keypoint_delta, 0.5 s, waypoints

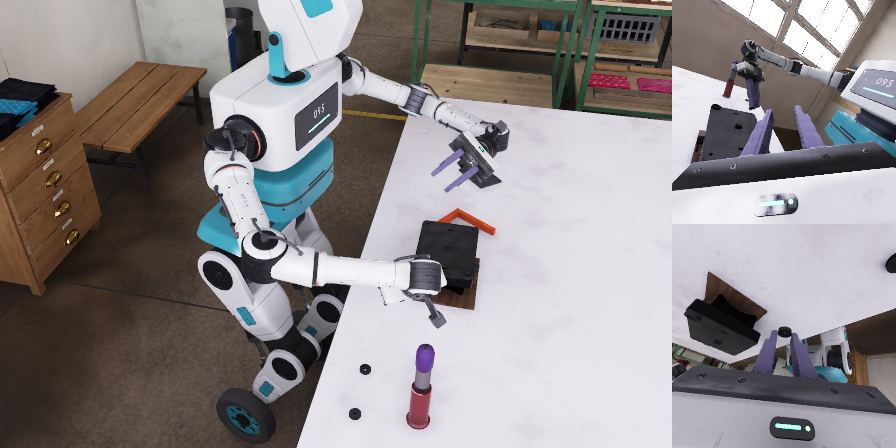R 138 1022 1087, -9 75 65, -94 15 -30, 24. L 261 902 1361, -65 1 -76, -63 -56 54, 40. Base. Camera 1883, 0 61 79, 100 0 0

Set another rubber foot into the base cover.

R516446549515406557535437564 L447468462538446479548432479 B500500500
